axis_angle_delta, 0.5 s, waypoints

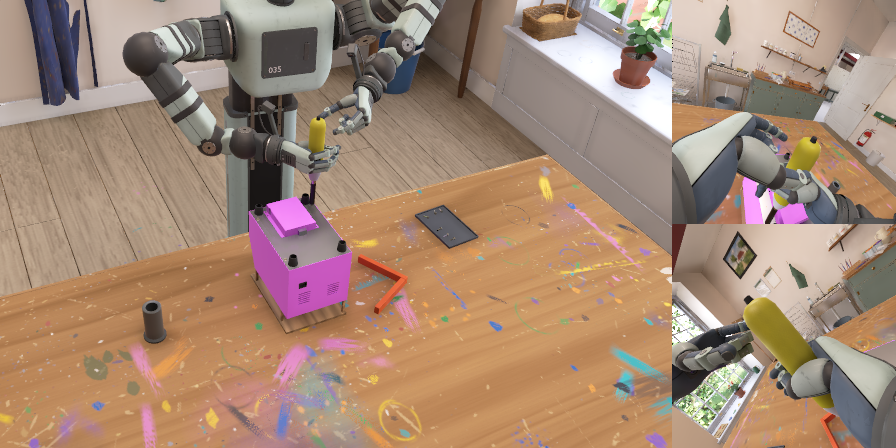R 523 -28 329, 3 100 3, 100 -3 -1, 0, tips 12 46 97, 18 40 104, 3 36 102, -10 36 100. L 518 -42 394, 10 -94 -34, -99 -10 0, 33, tips 13 -7 105, 13 -70 105, 5 -37 63, -8 -34 56. Base. Camera 1753 -579 1218, -71 32 -63, 37 93 7

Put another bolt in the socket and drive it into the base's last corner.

right position: 0.1 -0.1 -0.3; rotation: -0.03 0.80 0.60 0.2; gripper: 0.0; thumb: 0.6 1.8 -1.1; index: -0.3 -1.7 -0.9; middle: 0.1 -0.4 -0.2; ring: 0.1 -0.2 0.0
left position: 0.3 -2.5 -0.9; rotation: 0.91 -0.31 0.26 0.1; gripper: 3.2; thumb: -0.1 -0.1 0.0; index: -0.1 -0.1 0.0; middle: 0.0 0.0 0.0; ring: 0.0 0.0 -0.1
base: 0.0 0.0 0.0
